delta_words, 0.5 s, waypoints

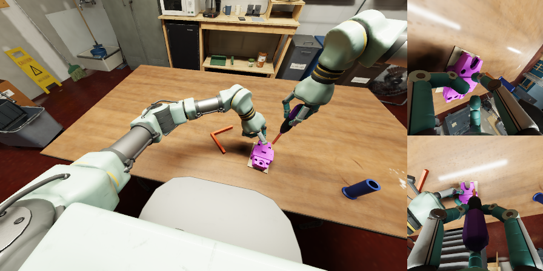R 312 334 345, -1 100 1, 55 2 -84, 22, tips 0 -20 146, 16 11 146, -15 10 146. L 258 477 367, 59 80 -13, 67 -39 63, 9, tips 0 0 147, 17 -9 108, -16 -9 108. Base. Camera 559, 0 78 63, 100 0 0

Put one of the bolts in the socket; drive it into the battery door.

R right 10 up 19 near 4 close 15t500507497i494496497m506496497 L left 41 up 31 away 32 tipaway 0 open 1t500500499i500500500m500500500 B500500500
